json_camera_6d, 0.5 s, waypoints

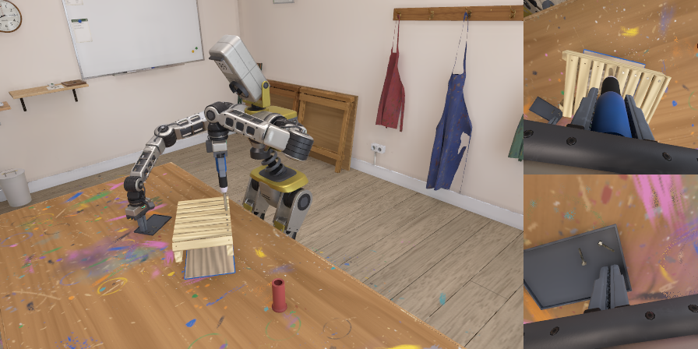R -502 228 1609, 6 90 42, -37 41 -83, 2. L -138 -13 1321, 5 91 42, 13 41 -90, 36. Base. Camera 868, -6 -91 -42
{"right": {"position": [-0.502, 0.228, 1.609], "rotation": [0.927, 0.107, -0.358, -0.369, 0.415, -0.832], "gripper": 0.002}, "left": {"position": [-0.138, -0.013, 1.321], "rotation": [0.990, -0.100, 0.097, 0.130, 0.412, -0.902], "gripper": 0.036}, "base": [0.000, 0.000, 0.000]}

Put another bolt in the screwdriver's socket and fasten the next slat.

{"right": {"position": [-0.491, 0.195, 1.594], "rotation": [0.985, -0.070, -0.157, -0.132, 0.282, -0.950], "gripper": 0.005}, "left": {"position": [-0.144, -0.037, 1.312], "rotation": [0.990, -0.105, 0.094, 0.129, 0.412, -0.902], "gripper": 0.026}, "base": [0.000, 0.000, 0.000]}
